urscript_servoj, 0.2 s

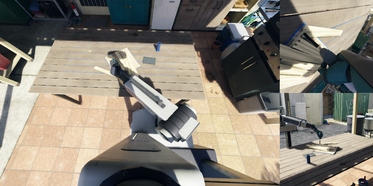R joints -45 75 69 -48 -32 -38, 607 396 146, 85 -36 -38, 19 88 -43, 0, tips 37 65 101, 19 31 73, 5 28 74, -8 26 69, -19 29 64. Torso joints 690. Base. Camera 10 175 883, 36 1 -93, 3 -100 0
servoj([-0.7824, 1.3007, 0.069, -0.8343, -0.5499, -0.6621])
rq_move(255)
set_thumb([0.037, 0.065, 0.101])
set_index([0.019, 0.031, 0.073])
set_middle([0.005, 0.028, 0.074])
set_ring([-0.008, 0.026, 0.069])
set_little([-0.019, 0.029, 0.064])
set_torso([0.690])
set_base([0.000, 0.000, 0.0000])

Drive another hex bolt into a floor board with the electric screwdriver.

servoj([-0.7810, 1.3053, 0.069, -0.8110, -0.5530, -0.6800])
set_thumb([0.034, 0.072, 0.098])
set_index([0.019, 0.031, 0.052])
set_ring([-0.008, 0.026, 0.066])
set_little([-0.016, 0.029, 0.061])
set_base([0.000, 0.000, -0.0001])
